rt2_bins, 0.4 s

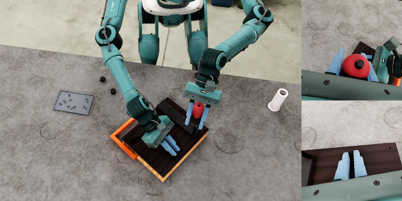R 729 -110 826, 50 56 -66, 75 -66 0, 11. L 706 -53 974, 68 -32 -66, -46 -89 -3, 34. Base. Camera 1154 -239 1830, -54 6 -84, 10 100 0

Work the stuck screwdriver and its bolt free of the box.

0 128 128 128 128 128 128 230 128 128 128 128 128 128 231 128 128 128
